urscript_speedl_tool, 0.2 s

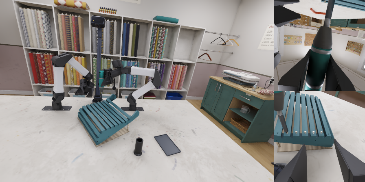R -333 412 862, 39 41 -83, -75 -38 -54, 62. L -233 323 855, -70 23 -68, 69 -4 -73, 37. Camera 556, 4 37 93, 99 -11 0

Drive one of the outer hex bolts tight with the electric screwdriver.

speedl(in_tool([0.000, 0.000, 0.000, 0.00, 0.00, 0.00]), a=5) # right
rq_move(45) # right
speedl(in_tool([-0.020, 0.022, -0.008, -0.03, -0.06, -0.16]), a=5) # left
rq_move(162) # left
